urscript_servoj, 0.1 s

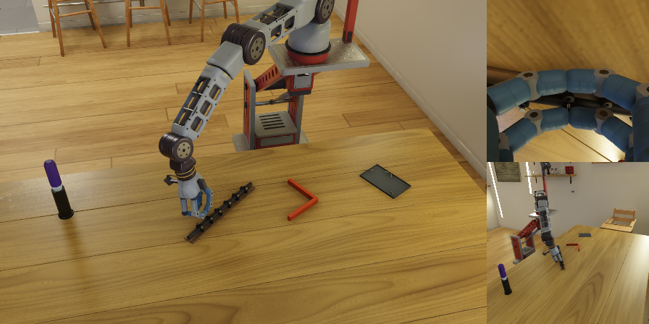R joints 48 83 43 18 58 157, 751 -507 30, 16 22 -96, -81 59 -1, 0, tips 18 -6 129, 18 4 129, -18 7 130, -18 -7 130. Torso joints 531. Base. Camera 1802 -615 1125, -75 17 -64, 22 98 1
servoj([0.8406, 1.4529, 0.7509, 0.3152, 1.0203, 2.7468])
rq_move(255)
set_thumb([0.018, -0.006, 0.129])
set_index([0.018, 0.004, 0.129])
set_middle([-0.018, 0.007, 0.130])
set_ring([-0.018, -0.007, 0.130])
set_torso([0.531])
set_base([0.000, 0.000, 0.0000])

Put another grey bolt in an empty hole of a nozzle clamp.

servoj([0.8417, 1.4639, 0.7415, 0.3151, 1.0189, 2.7454])
set_thumb([0.018, 0.008, 0.120])
set_index([0.018, -0.017, 0.113])
set_middle([-0.018, -0.015, 0.113])
set_ring([-0.018, 0.015, 0.113])
